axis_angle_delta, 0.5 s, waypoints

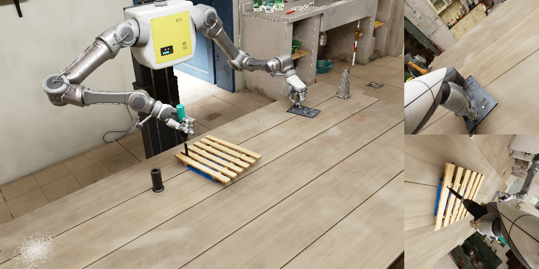R 590 -254 193, 94 17 -30, -30 84 -46, 0, tips 25 81 121, 25 86 105, 6 51 82, -12 47 78. L 508 473 38, 0 1 -100, -100 0 0, 0, tips 18 -40 122, 19 -62 124, 7 -46 80, -11 -44 72. Base. Camera 1603 -912 876, -71 50 -50, 61 79 -7

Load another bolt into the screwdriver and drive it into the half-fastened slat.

right position: 0.1 0.1 -0.1; rotation: -0.37 0.85 -0.36 0.1; thumb: 0.4 1.5 -1.2; index: 0.0 -0.7 -0.1; middle: 0.0 0.1 -0.4; ring: 0.0 0.0 -0.4
left position: 0.0 0.0 0.0; gripper: 0.1; thumb: 0.0 0.0 0.0; index: 0.0 0.0 0.0; middle: 0.0 0.0 0.0; ring: 0.0 0.0 0.0
base: 0.0 0.0 0.0
